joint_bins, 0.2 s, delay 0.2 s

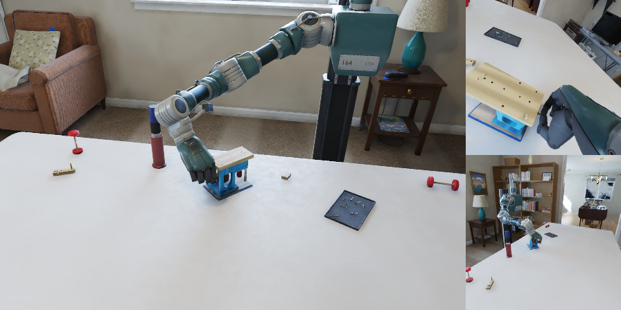R joints 53 50 -33 45 90 -83 -59, 588 -429 57, -17 10 -98, 72 69 -5, 0, tips 17 39 106, 19 52 108, 6 43 71, -10 41 63, -22 39 57. Torso joints 640. Base. Camera 1442 -235 662, -85 -12 -51, -15 99 1

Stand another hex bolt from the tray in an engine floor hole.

119 138 125 169 124 146 181 0 128 128 128 128 128 128 128 128 128 128 128 128 128 128 128 128 128 128 128
